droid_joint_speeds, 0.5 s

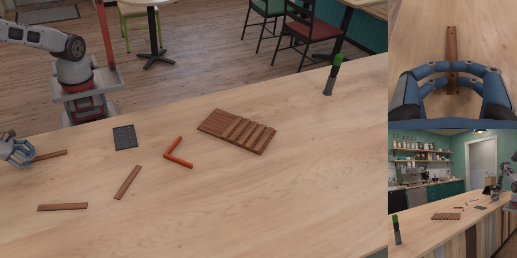R joints 45 51 100 33 67 -68, 705 -233 17, 1 70 -72, 100 -2 0, 0, tips 18 -10 126, 18 5 124, -18 17 129, -18 -17 129. Torso joints 355. Base. Camera 1758 40 928, -70 28 -66, 38 93 0

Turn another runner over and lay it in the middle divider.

[-0.11, -0.33, 0.23, -0.15, -0.30, 0.20, 0.99, 0.000, -0.002, 0.000, 0.000, 0.002, 0.000, 0.000, 0.000, 0.002, 0.000, 0.000, 0.000, 0.000, 0.000, 0.000, 0.000]
